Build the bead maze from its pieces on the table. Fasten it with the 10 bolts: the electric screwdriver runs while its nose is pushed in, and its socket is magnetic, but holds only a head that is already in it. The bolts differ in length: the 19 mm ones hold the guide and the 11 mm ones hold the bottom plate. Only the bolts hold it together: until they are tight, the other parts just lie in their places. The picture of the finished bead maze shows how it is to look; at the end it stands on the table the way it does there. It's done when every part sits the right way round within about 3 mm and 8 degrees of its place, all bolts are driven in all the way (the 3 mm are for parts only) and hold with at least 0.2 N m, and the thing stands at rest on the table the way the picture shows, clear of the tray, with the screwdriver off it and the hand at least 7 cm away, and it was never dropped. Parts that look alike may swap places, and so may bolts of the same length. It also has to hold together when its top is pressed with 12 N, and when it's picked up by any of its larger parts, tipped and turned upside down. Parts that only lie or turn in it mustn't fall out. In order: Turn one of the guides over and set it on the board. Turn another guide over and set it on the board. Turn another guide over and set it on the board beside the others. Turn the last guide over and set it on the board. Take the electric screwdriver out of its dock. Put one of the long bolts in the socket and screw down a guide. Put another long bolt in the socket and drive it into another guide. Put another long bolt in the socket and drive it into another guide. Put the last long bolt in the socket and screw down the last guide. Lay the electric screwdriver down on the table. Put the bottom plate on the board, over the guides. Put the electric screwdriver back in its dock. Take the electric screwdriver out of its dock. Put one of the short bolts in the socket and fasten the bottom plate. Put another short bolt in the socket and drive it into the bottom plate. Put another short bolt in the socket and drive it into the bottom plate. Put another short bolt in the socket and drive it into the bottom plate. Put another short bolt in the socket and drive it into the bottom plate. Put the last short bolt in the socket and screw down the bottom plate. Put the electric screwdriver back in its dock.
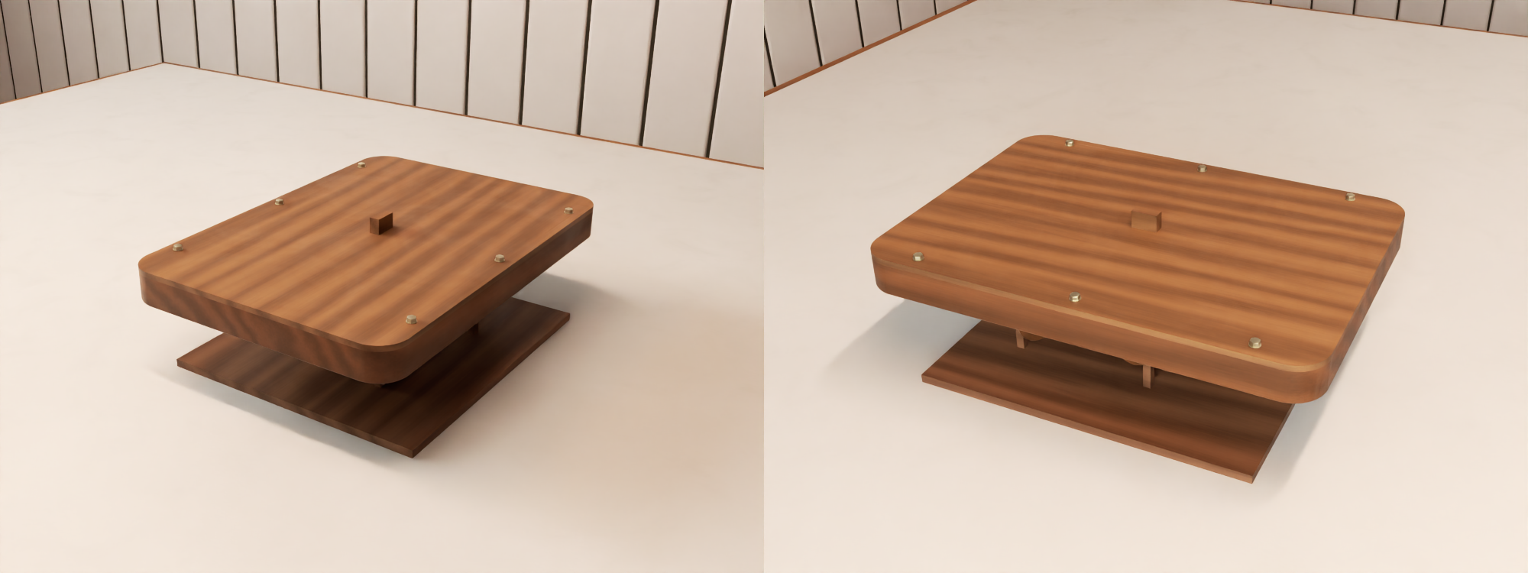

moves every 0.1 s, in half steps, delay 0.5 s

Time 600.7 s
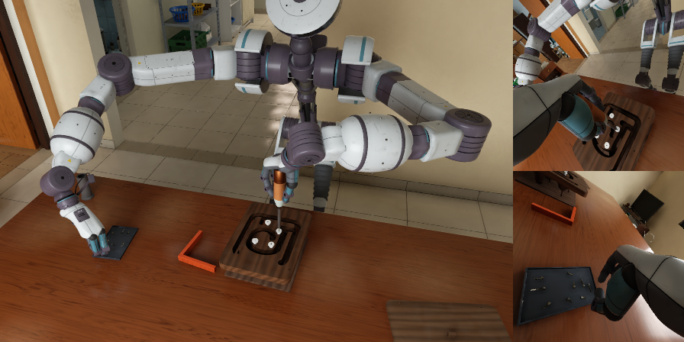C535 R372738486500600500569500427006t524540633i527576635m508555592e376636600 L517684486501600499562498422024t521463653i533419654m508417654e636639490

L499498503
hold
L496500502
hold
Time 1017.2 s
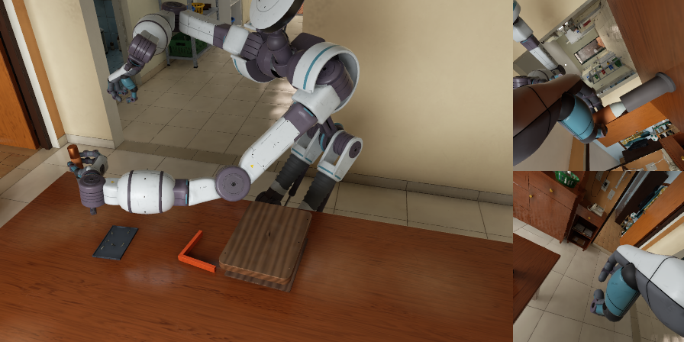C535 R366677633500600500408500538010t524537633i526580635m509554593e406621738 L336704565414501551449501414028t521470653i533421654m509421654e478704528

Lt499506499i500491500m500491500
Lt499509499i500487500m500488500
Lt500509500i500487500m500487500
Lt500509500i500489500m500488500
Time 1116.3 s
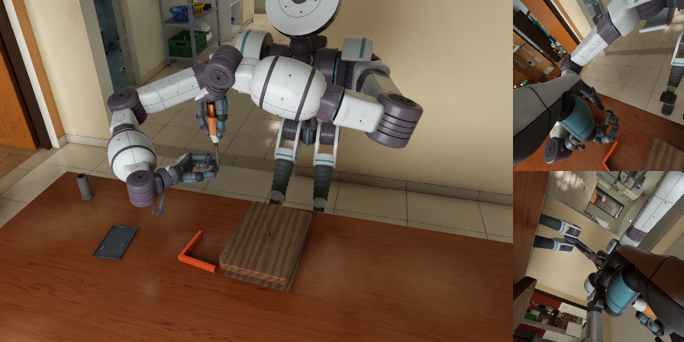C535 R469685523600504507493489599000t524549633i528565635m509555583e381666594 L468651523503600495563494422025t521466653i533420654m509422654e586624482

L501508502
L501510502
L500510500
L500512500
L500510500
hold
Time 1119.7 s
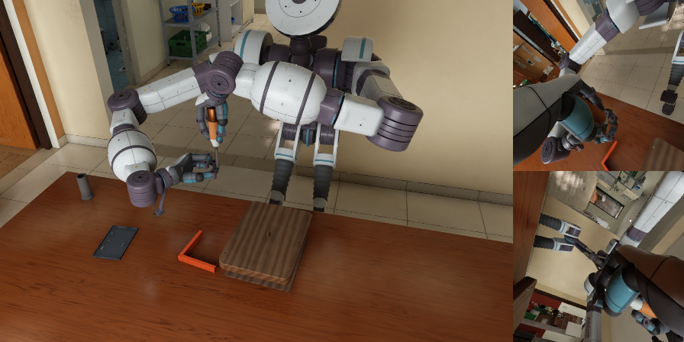C535 R469685523600504507493489599000t526550632i528565635m509555583e382666594 L468655523502600495563494422024t521466652i533420654m509422654e586626482

L500510500
L502510499
L502508499
hold
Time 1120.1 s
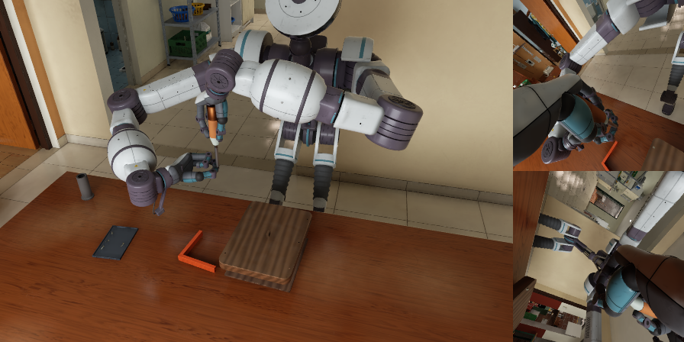C535 R469685523600504507493490599000t525550632i528565635m509555583e381666594 L468654523502600495563494422025t521466653i533420654m509422654e586625482

L500502500
L500496500t503477493
L500488500
L502480499
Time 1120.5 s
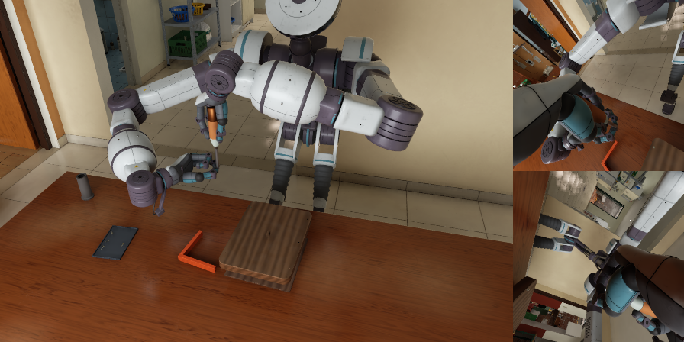C535 R469685523600504507493489599000t526550633i528565635m509555583e381666594 L468655523502600494563494422024t521466652i533420654m509422654e586626482

L502474499
L501472502
L501480502
hold
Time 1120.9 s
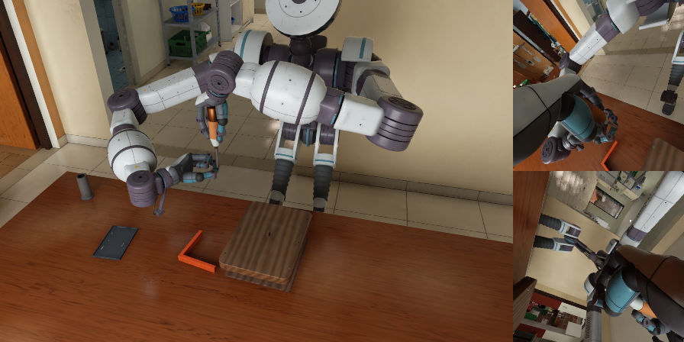C535 R469685523600504507493489599000t526550632i528566635m509555583e382666594 L468654523502600495563494422024t522466653i533420654m509422654e586626482

hold
hold
hold
R500500500
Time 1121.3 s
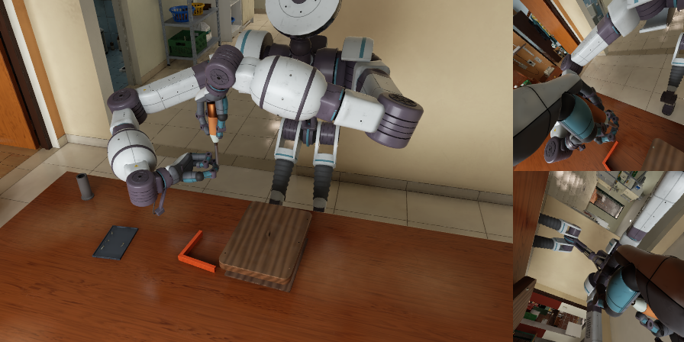C535 R469684523600504507493489599000t524550633i528565635m509555583e381666594 L468650523502600495563494422025t521466653i533420654m509422654e586624482

hold
hold
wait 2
L500494500
L499488498
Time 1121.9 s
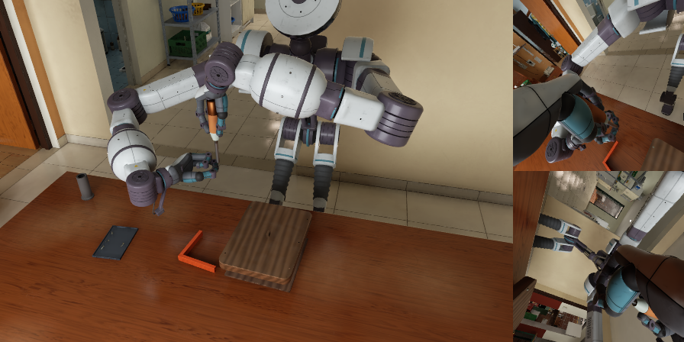C535 R469685523600504507493489599000t524550633i528565635m509555583e381666594 L468649523503600494563494422025t521466653i533420654m509422654e586623483

R494502501 L504486489500498500500
R482502500 L510490475500496500500
R462506496499502503500 L520498455501492502500
R442512490500502509500 L530510432501488502500
R426522484502502519500 L540522417502486504500
R416530478503504530500 L546528411501484502500
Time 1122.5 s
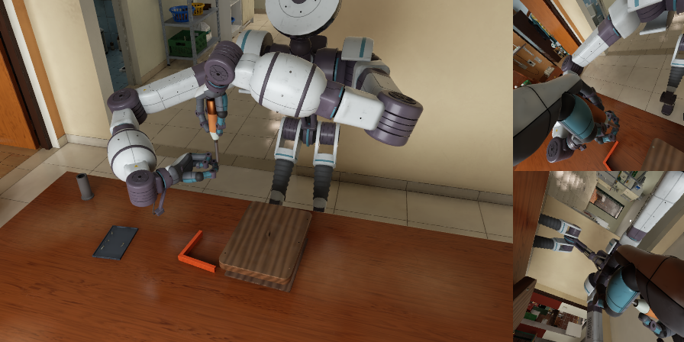C535 R469685523600504507493489599000t524550633i528565635m509555583e381666594 L468648523503600494563494422025t521466653i533420654m509422654e586622483

R415536474504504540500e494464492 L551530411501484502500
R416540474503506547500e494446487 L552532415501484502500
R417542475505508551500e493442486 L556534418501484502500
R416540478505508553500 L558534417500482500500
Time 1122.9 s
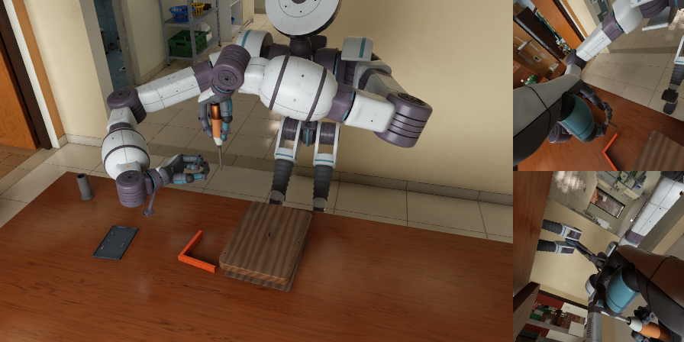C535 R460687522600508506495489599000t524550633i528565635m509555583e381665596 L473649512502600495568495427025t521466653i533420654m509422654e591624482

R415542481506508555500e497462490 L559538419499482498500
R416542478504510556500 L557534420499484498500
R417546480506512555500 L560536422501484497500
R416548483506512555500 L564540425501484497500
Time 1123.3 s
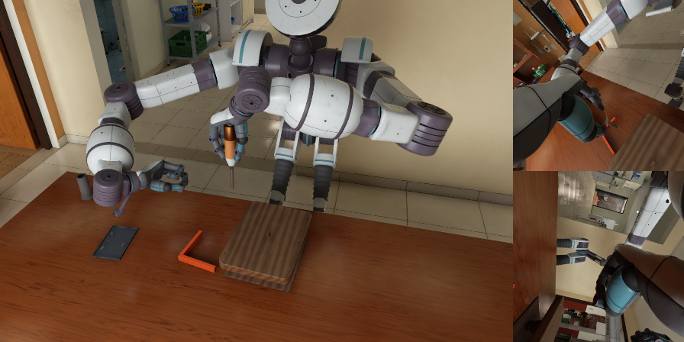C535 R443696517594534503502486599000t524550633i528565635m509555583e380659595 L483656494501600497576497435025t521466653i533420654m509422654e605630482

R415546485506512555500 L566538424499482498500
R417544489506512555500 L567538426499482498500
R415542490506514555500t500501499i500499499m500499501e502480490 L566538429499484498500
R416544491506514555500t500496500i499504500m500500503 L564538434500484496500
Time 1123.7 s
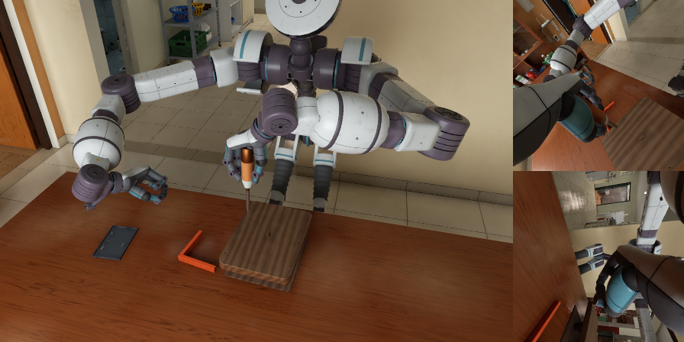C535 R425706512576565499514485598000t524550633i528565635m509555583e379651593 L495664477502600497583497444025t521466653i533420654m509422654e618634484

R418546491505514553500t500491501i499510500m499499508 L557538444500486496500
R423550492505514553500t500490501i498511501 L547540455498488496500
R433550494505512547500m500500506 L532538469499492498500
R448550498504510536500 L516534483
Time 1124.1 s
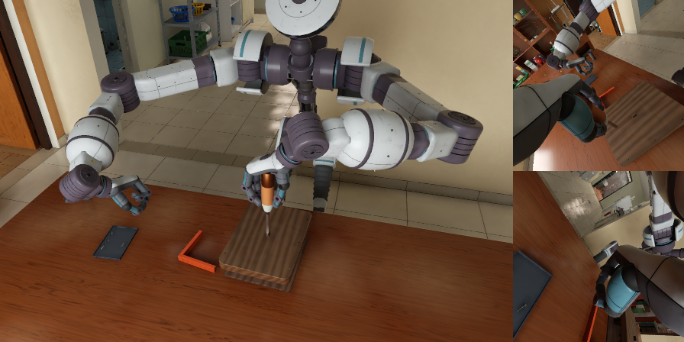C535 R406716510548588498527487595000t524550633i528565635m509555583e380649591 L508672462503600498589496455025t521466653i533420654m509422654e629639487

R466550499502506523500i500501500m500500502 L505528496
R482548500500502513500 L500520500
R491536500499500507500 L501510502
R496524502
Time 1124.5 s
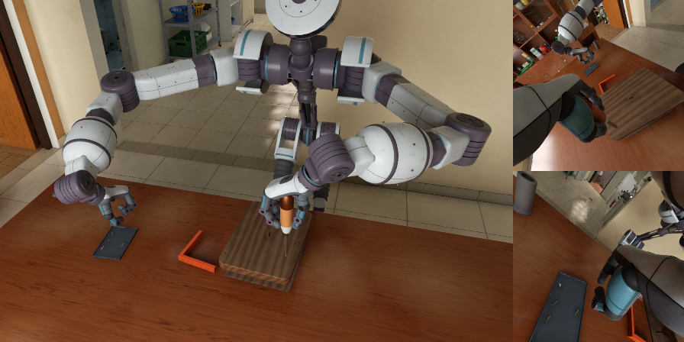C535 R389726508515599499540495592003t524541633i527575635m508554590e380647588 L519681451506600499593494463025t521466653i533420654m509422654e636642489

R498512501
R501506502
hold
hold
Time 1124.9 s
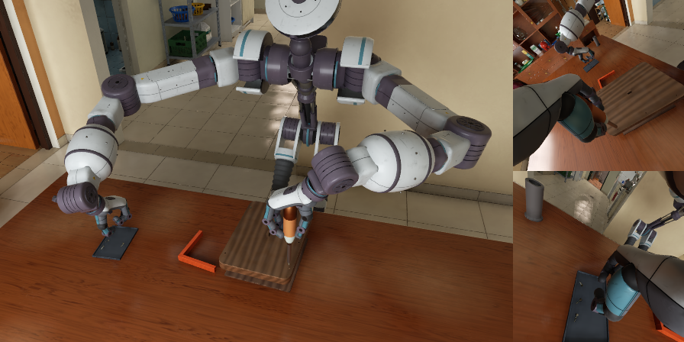C535 R382736508501600500543499590006t524539633i526577636m508554593e382649585 L521686450506600499593494464025t521466653i533420654m509422654e638645490

Lt502477493
hold
hold
hold
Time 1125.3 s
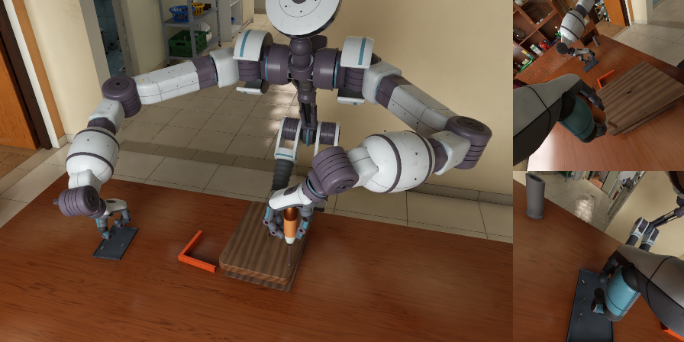C535 R382738508500600500543500590006t524539633i526577636m508554593e382651585 L521687450506600499593494464025t521466653i533420654m509422654e638645490

hold
Lt503477493
hold
hold
hold
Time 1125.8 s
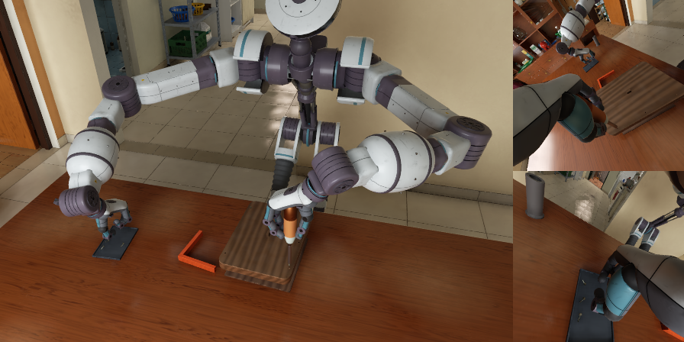C535 R382738508500600500543500590006t524539633i526577636m508554593e382651585 L521687450506600499593494464024t521466652i533420654m509422654e638645490

hold
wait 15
Lt504477493
hold
hold
